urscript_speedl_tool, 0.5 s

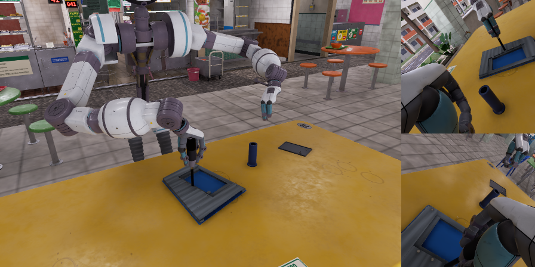R -51 549 959, -3 100 -4, 71 5 70, 23, tips 21 31 152, 33 72 153, 9 77 154. L 308 512 1253, -2 98 -18, 34 18 92, 0, tips 24 -51 133, 28 -66 135, 9 -55 81. Base. Camera 1458, -1 42 91, 100 3 0

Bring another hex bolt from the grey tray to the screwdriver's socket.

speedl(in_tool([0.000, 0.000, 0.000, 0.00, 0.00, 0.00]), a=5) # right
rq_move(238) # right
set_thumb([0.002, 0.000, 0.002]) # right
set_index([0.000, 0.000, 0.000]) # right
set_middle([0.000, 0.000, 0.000]) # right
speedl(in_tool([0.085, -0.051, -0.014, 0.20, -0.04, 0.68]), a=5) # left
rq_move(255) # left
set_thumb([0.000, 0.000, 0.000]) # left
set_index([0.000, 0.000, 0.000]) # left
set_middle([0.000, 0.000, 0.000]) # left
set_base([0.000, 0.000, 0.000])
